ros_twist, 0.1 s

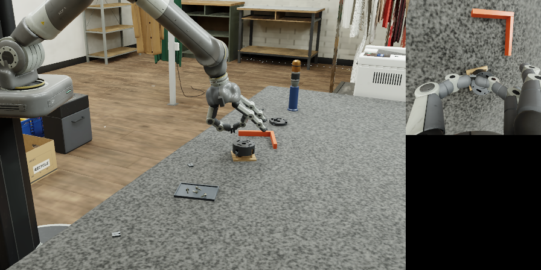R 750 52 847, 25 19 -95, 97 -6 25, 6, tips 0 -17 158, 30 106 171, 0 13 160, -30 106 171. Base. Camera 798 -1292 1339, -10 93 -36, 99 11 0

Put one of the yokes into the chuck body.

twist: {linear: {x: 0.073, y: -0.139, z: 0.014}, angular: {x: 0.37, y: -0.18, z: -0.97}}
gripper: {position: 0.001}
thumb: {thumb_x: 0.000, thumb_y: 0.000, thumb_z: 0.000}
index: {index_x: 0.000, index_y: 0.000, index_z: 0.000}
middle: {middle_x: 0.000, middle_y: 0.000, middle_z: 0.000}
ring: {ring_x: 0.000, ring_y: 0.000, ring_z: 0.000}
cmd_vel: {linear: {x: 0.000, y: 0.000}, angular: {z: 0.00}}
